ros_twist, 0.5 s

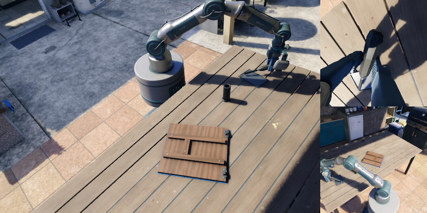R 606 365 808, -7 1 -100, 72 -69 -6, 29. Base. Camera 1054 -800 1770, -57 40 -72, 69 71 -15

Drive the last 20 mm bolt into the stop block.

twist: {linear: {x: -0.010, y: -0.034, z: 0.081}, angular: {x: 0.28, y: -0.32, z: -0.03}}
gripper: {position: 0.000}
cmd_vel: {linear: {x: 0.000, y: 0.000}, angular: {z: 0.000}}
